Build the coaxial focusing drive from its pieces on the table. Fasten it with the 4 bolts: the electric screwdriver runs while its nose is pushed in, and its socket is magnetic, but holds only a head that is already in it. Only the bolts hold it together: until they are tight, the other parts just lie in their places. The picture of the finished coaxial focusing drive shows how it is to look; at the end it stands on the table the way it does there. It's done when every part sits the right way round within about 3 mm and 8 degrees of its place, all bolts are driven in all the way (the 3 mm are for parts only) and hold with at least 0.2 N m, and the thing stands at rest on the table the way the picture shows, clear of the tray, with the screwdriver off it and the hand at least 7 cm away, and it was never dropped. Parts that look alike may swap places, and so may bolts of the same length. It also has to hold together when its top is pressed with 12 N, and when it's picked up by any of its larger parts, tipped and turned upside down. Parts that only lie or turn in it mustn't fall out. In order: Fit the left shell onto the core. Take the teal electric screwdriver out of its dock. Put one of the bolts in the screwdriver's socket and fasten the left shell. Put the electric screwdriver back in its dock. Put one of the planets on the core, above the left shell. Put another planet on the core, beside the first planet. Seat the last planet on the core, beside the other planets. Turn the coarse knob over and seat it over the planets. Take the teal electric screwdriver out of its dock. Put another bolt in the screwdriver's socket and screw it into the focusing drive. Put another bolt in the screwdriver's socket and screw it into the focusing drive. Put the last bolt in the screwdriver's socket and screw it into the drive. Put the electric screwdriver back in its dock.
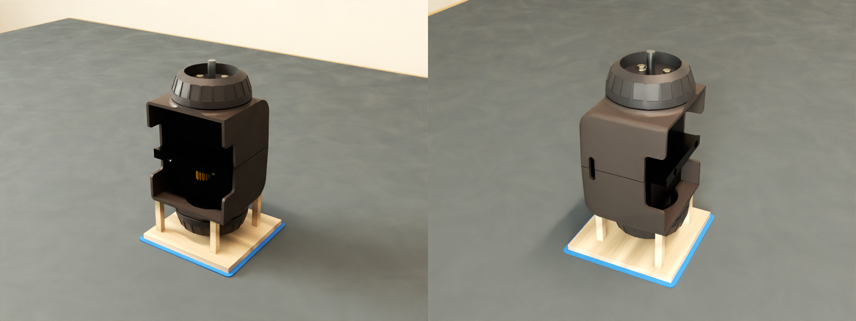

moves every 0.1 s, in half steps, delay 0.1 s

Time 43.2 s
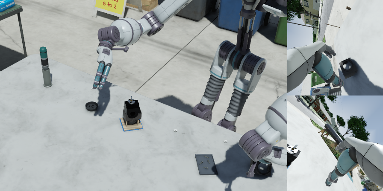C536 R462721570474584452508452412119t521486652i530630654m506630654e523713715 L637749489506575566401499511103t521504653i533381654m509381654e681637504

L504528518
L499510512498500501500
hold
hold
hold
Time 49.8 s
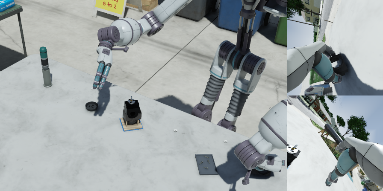C536 R462721570474584452508452412119t521486652i530630654m506630654e523713715 L638767499506575566400499509073t522490653i533397654m509396655e678645504

Lt500493500i500502500m500501499
Lt500486500i500504500m500503499
Lt501485499i499506500m499506499
Lt501485499i499508500m500507499
hold
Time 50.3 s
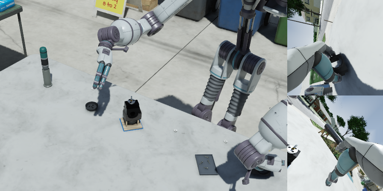C536 R462721570474584452508452412119t521486652i530630654m506630654e523713715 L638767499506575566400499509072t521488653i533397655m509396654e678645504

Lm500508499
hold
hold
hold
Lm500507499
hold
hold
hold
hold
hold
hold
hold
hold
hold
hold
Lt502485499
hold
hold
hold
hold
hold
hold
Lt501485499
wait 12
R500502500
R501532497492500493500 L502488499
R503574492484502485500 L502472499
R504606489478502482500 L499454498m499507499
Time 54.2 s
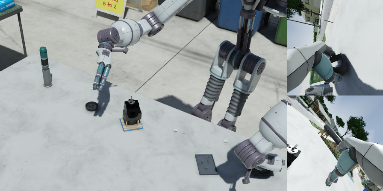C536 R462725569476583449507449414119t521486652i530630654m506630654e524713715 L639765498506575566400499509071t522488653i533397655m509396654e678644504

R505604487476504482500e557546480 L492442502
R503572492483504488500 L477432507500508504500
R503536496493502494500 L461428516500520509500e509458496
L446424525500528515500
L439422531500532515500
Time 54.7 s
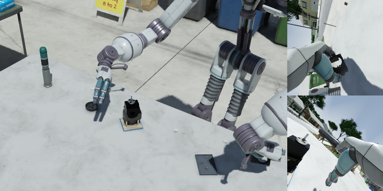C536 R463741566484577439499438422119t521486652i530630654m506630654e534722712 L633749500508576565402495518071t522488653i533397655m508396654e684636504

L436422534499532516500t500486499
L435422530500532518500e496462497
L437424530500532518500
L437424530501532517500
L437422531501532517500
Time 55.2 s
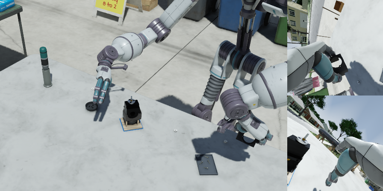C536 R463742567484578439499438421119t521486652i530630654m506630654e534721712 L617730508514578561413481545071t522488653i533397655m508396654e684627503

L437422531500530518500e488464497
L436432532500530518500
L434450533499532516500
L434466533500532518500
L435478535500534518500
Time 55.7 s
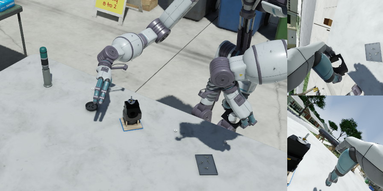C536 R463742567483578439499438421119t521486652i530630654m506630654e534722712 L601713516519581555432470567071t522488653i533397655m508396654e680619502

L436488534500534520500
L435494535499534521500e465490501
L433498536499534521500
L433500536499534521500
L435504535499534521500m500507499
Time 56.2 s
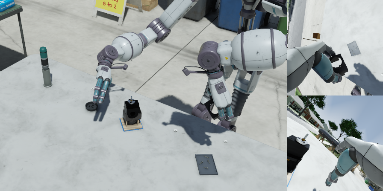C536 R463741567483577439499438422119t521486652i530630654m506630654e534721712 L585711524521585548462462584071t522488653i533397655m508396654e671617502

L436502532499534521500
L434500533499534521500e468496502
L432500534499534521500
L432502534499534521500
L434502533499534521500i500508499
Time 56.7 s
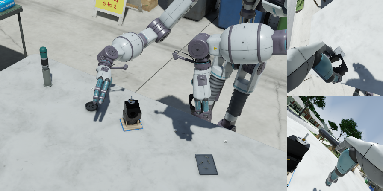C536 R463742567483578439499438421119t521486652i530630654m506630654e534721712 L568711533520589541496459591071t522488653i533397655m509396654e661617503

L434502533499532521500e472502502
L435498535499532522500
L435498537499534522500t500485499
L435498537499534521500
L434502533499534521500e472506502
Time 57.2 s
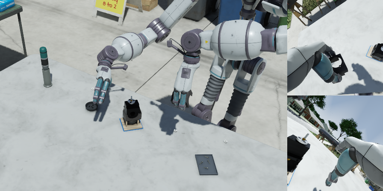C536 R463742567484578439499438421119t521486652i530630654m506630654e534721712 L551711542516593534530463588071t521488653i534397654m509396654e654618503

L434504529499534521500
L435506530499534522500
L436508534499534522500e476514505
L435514535499534522500
L432520534499534521500
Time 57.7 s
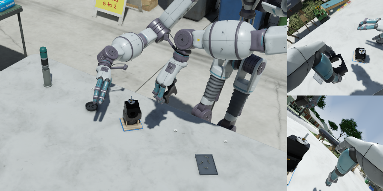C536 R463742567483578439499438421119t521486652i530630654m506630654e534722712 L534713550510595528561471574071t521488653i534397654m509396654e646620505

L431526532499534521500t501485499
L432528534499534522500e468528508
L431528532499534522500
L431526532499534522500
L432524529499534521500
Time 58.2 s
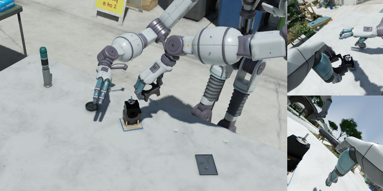C536 R463742567483578439499438421119t521486652i530630654m506630654e534722712 L516719559502597525584485551071t521488653i534397654m509396654e636626507

L436526528499532521500e468528513
L445528524500530520500
L454532519501526517500
L471542514501516511500
L484552508
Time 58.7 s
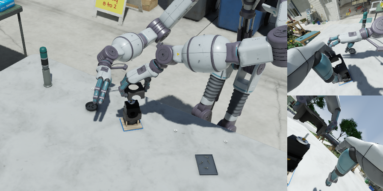C536 R463742567484578439499438421119t521486652i530630654m506630654e534721712 L501726565495597525596498527071t521488653i534397654m509396654e628633510

L495552503e490534507
L496542502
L498524501
hold
Lt502485500
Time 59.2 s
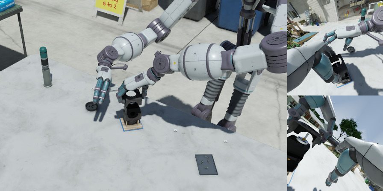C536 R463742567484578439499438421119t521486652i530630654m506630654e534722712 L500735566494597525597499526071t521488653i534397654m509396654e625640512

hold
hold
Lt501485499
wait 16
Li499508500
hold
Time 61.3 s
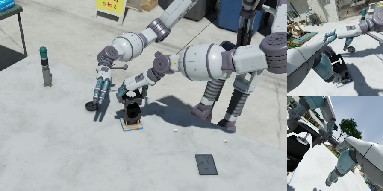C536 R463742567484578439499438421119t521486652i530630654m506630654e534722712 L500735566494597525596500526071t522488654i534397654m509397654e625640512

Lt500485499
hold
hold
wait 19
Lm501506500
hold
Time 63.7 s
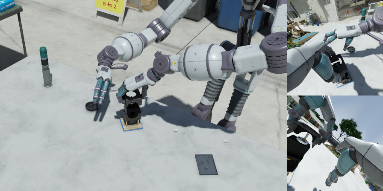C536 R463742567484578439499438421119t521486652i530630654m506630654e534722712 L500735566494597525596500526071t522488653i533397655m509397654e625640512

hold
Lm500507499
Lt501486499
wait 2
L500502500
L499506498
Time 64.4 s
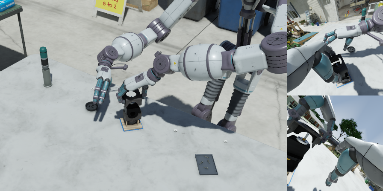C536 R463742567484578439499438421119t521486652i530630654m506630654e534722712 L500735566494597525596500526071t522488653i533397655m509396655e625640512

L499512498501500497500
L501522497
L501530497
L504538498
L502534499e494514505
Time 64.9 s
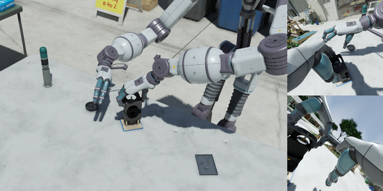C536 R463742567484578439499438421119t521486652i530630654m506630654e534722712 L500741566495597525596498526071t522488653i533397655m509396655e625642513

L502528499
L500520500
hold
Lm499507499
hold
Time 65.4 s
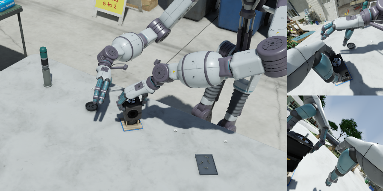C536 R463742567484578439499438421119t521486652i530630654m506630654e534722712 L500746566495597525596498526071t522488653i533397655m509396655e624645514

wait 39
Lm500507499
hold
hold
hold
hold
hold
hold
hold
hold
hold
Lt500485499
hold
hold
hold
hold
hold
hold
hold
hold
hold
hold
hold
hold
hold
hold
hold
hold
hold
hold
hold
hold
hold
hold
hold
hold
hold
hold
Li500508500
hold
hold
hold
hold
hold
hold
hold
hold
hold
hold
hold
hold
hold
L500502500497500499500
L501498502489500496500
L500492504483500497500
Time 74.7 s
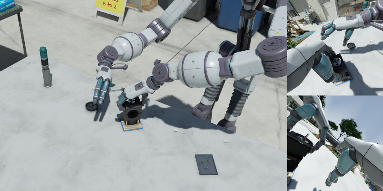C536 R463742567484578439499438421119t521486652i530630654m506630654e534722712 L500746566495597525596498526071t522488653i534397655m509396655e624645514

L499494507486500498500t500486499
hold
L500502500
L502504499
L502506499
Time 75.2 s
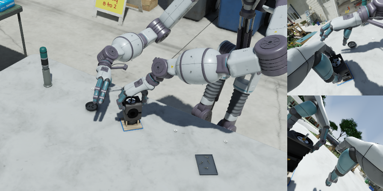C536 R463742567484578439499438421119t521486652i530630654m506630654e534722712 L500745566496598517596499527071t521488653i534397655m509396655e622645514

L500506500
hold
L500502500
hold
Lt501485499
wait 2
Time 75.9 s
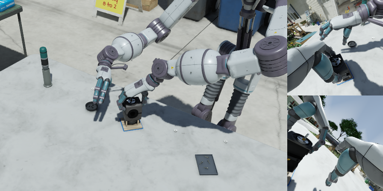C536 R463742567484578439499438421119t521486652i530630654m506630654e534722712 L501746566496598517596499527071t522488653i534397655m509396655e622646514

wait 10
Lt502485499
hold
hold
hold
hold
Lt500485499
hold
hold
hold
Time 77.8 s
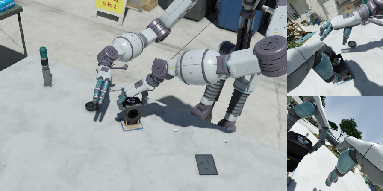C536 R463742567484578439499438421119t521486652i530630654m506630654e534722712 L501746566496598517596499527071t522488653i534397655m509396655e622646514

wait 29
L499500498503500501500
L500502496505500502500
L500504496508500503500
L501506497504500500500
L500504500500500500500
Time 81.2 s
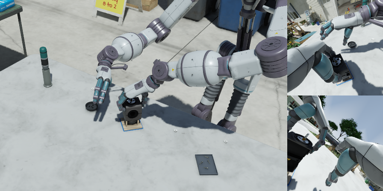C536 R463742567484578439499438421119t521486652i530630654m506630654e534722712 L500747565495598521596499527071t522488653i534397655m509396655e623646514

L501504502
L504504503
hold
L504504503
L501504502500504500500
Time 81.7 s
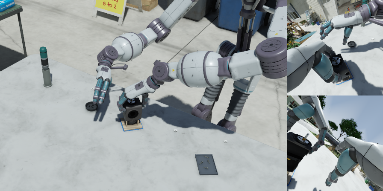C536 R463742567484578439499438421119t521486652i530630654m506630654e534722712 L501747566495598520596499527071t522488653i534397655m509396655e623647514

L500504504500502500500i499509499
L499504503500498500500
L497504504500494500500
L496504502t502486500
L496504502502498499500i499508500
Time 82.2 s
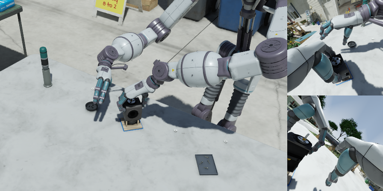C536 R463742567484578439499438421119t521486652i530630654m506630654e534722712 L500747566495598520596499528071t521488653i533397654m509397655e623647514

L498502501503502501500
L500502500503504501500t502484499
L503502501503506501500m500506499
L504502500
L503502501500500500500
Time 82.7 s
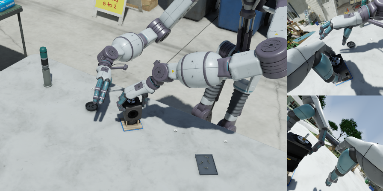C536 R463742567484578439499438421119t521486652i530630654m506630654e534722712 L501747566495597522597499525071t522488653i533397655m509397655e623647514

L502502499500496500500
L499502498t500486499
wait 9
Lt500488500i500507500m500506499
Lt500496500i500503500m500502500
Lt500501500i500499500m500499500
hold
Li500499500m500499500
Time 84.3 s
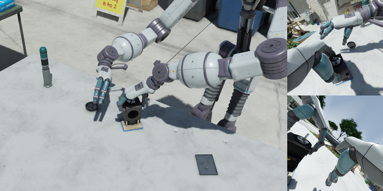C536 R463742567484578439499438421119t521486652i530630654m506630654e534722712 L501747566495597522596499527074t522490653i534395655m509395655e624648514

Lt500501500i500499500m500499500
Lt500503500i500497500m500497500
Lt500506500i500494500m500494500
Lt499508500i500492500m500492500
Lt499506500
hold
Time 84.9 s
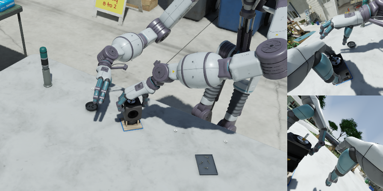C536 R463742567484578439499438421119t521486652i530630654m506630654e534722712 L501748566495597522596499527086t522496653i534389655m509389655e624648514

hold
hold
Lt500499500
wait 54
Ri501500500
Ri502500500m501500500
Ri503500500m503500500
hold
hold
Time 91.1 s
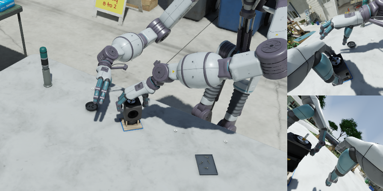C536 R463742567484578439499438421119t521486652i532629654m508630654e534722712 L501748566495597522596499527092t521498653i534386655m509386655e624648514

hold
Ri501500500
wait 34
R495494504501502502500 L499488498t500503500i500496500m500496500
R487484515506506508500 L502466495t500507500i500493500m500493500e505472491
R475470527511512515500 L508442485t500510500i500490500m500490500
R465460538516518519500 L522430472t500510499m500490499
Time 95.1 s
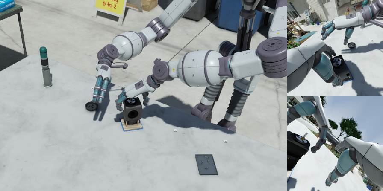C536 R461740569479579442499440420119t521486652i534629654m509630654e533721713 L501743565495597522596499527103t521504653i534381655m509381655e624646513

R457456544520520524500 L541444456497498499500t500508499i500492499m500491500e548450475
R455456545521522526500 L562478444495496498500
R453460546521522526500 L575512439494496496500
R453468551521524526500e519516498 L580530436496496495500e577502480
R450470550519522526500 L577530433495496498500
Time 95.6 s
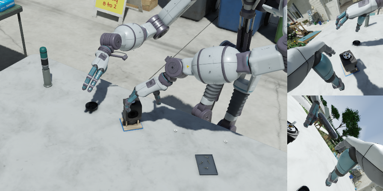C536 R449730581454580461495454411119t521486652i534629654m509630654e532719719 L514737553495598518596499529119t521513652i534370654m509370655e637638508

R450480550519522526500 L576532431495496498500e575500485
R450492550521522526500 L578536431494496496500
R452500549521524526500 L577530429494496496500
R449502548521524526500 L578530431494496496500e574498492
R453504546522522527500 L579532432495494498500
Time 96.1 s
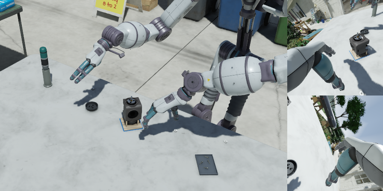C536 R435726595432572485486467407119t521486652i534629654m509630654e536722718 L534744535497599513595499533119t521513652i534370654m509370655e657638504

R453506546522522527500 L579532437493494499500e570500498
R454508548521524526500 L581530438492496497500
R453508546521524526500 L580524439492496497500
R449508546523522527500 L583526437494496496500
R447508542523522527500 L582526435495496498500e566496504
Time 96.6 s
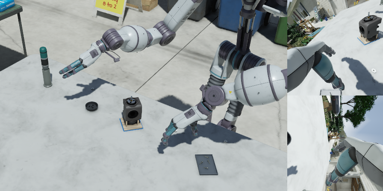C536 R423727608418556511473479406119t521486652i534629654m509630654e542726713 L554752518498600507593500537119t521513652i534371654m509370655e675638503

R446508541521522526500 L581528433495494498500
R447514542521524526500 L580532434494494496500
R444520546522524527500 L580534434494496496500
R447528547522522527500 L569526439493496499500
R447540547521522526500 L554522455495496498500e534498506
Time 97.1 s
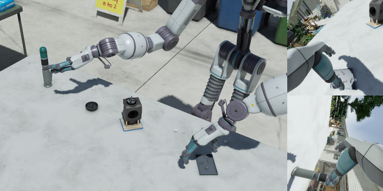C536 R408728621412532536459488410119t521486652i534629654m509630654e546729704 L575759501500600502592500540119t521513652i534371654m509370655e692639505

R448548549521522526500 L535514471
R448550549521522526500e507498453 L515506484
R448544549520520524500
R445534548518516520500
R445530543513510514500
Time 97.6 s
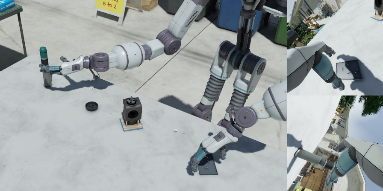C536 R395737634417506555445493417119t521486652i534629654m509630654e548730693 L581762496500600500591500542119t521513652i534371654m509370655e697638506

R444518541505506506500
R451506536
R461502529
R474502521
hold
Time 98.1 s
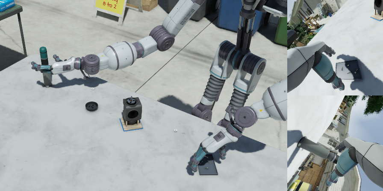C536 R383740644419500558442493419119t521486652i534629654m509630654e539724693 L581762496500600500591500542119t521513652i534371654m509370655e696638506

hold
hold
R500500500
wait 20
Li498500500m499510500
Li494500499m497542491
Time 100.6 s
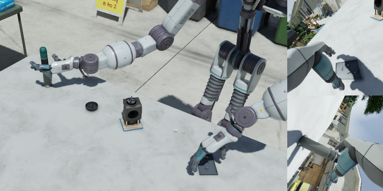C536 R382740644419500558442493419119t521486652i534629654m509630654e538724694 L581762496500600500591500542119t521513652i534371654m509370655e696638506

Li491500499m498567465
Li492499499m500558446
Li494496498m502530456
Lm501508478
Lm501503491
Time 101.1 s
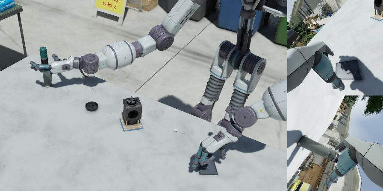C536 R382740644419500558442493419119t521486652i534629654m509630654e538724694 L581762496500600500591500542085t521514652i523372654m508444604e696638506

Lm500500493
hold
hold
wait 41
R498500501 L500498500t500493502i499502501
R485500511 L500478500t500489501i499505501
